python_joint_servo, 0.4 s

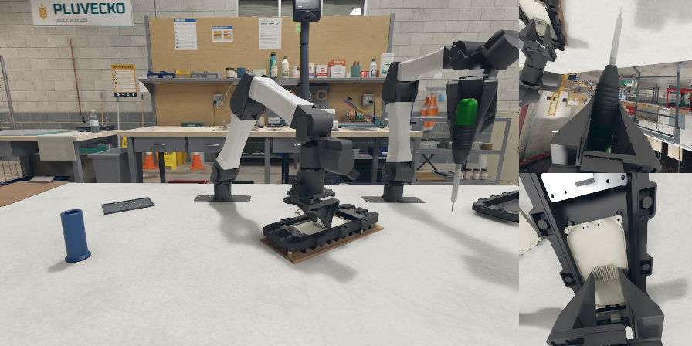R joints 39 33 81 66 90 93, 352 -3 37, 1 0 -100, 80 59 1, 40. L joints -12 -9 95 54 48 -38, 405 275 255, 61 -56 -56, 68 73 1, 35. Camera 1019 -143 312, -97 -3 -22, -3 100 0
right.servo_j([0.689, 0.571, 1.421, 1.145, 1.575, 1.624])
right.gripper.move(0.040)
left.servo_j([-0.202, -0.165, 1.660, 0.937, 0.839, -0.671])
left.gripper.move(0.035)

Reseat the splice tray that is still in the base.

right.gripper.move(0.033)
left.gripper.move(0.025)
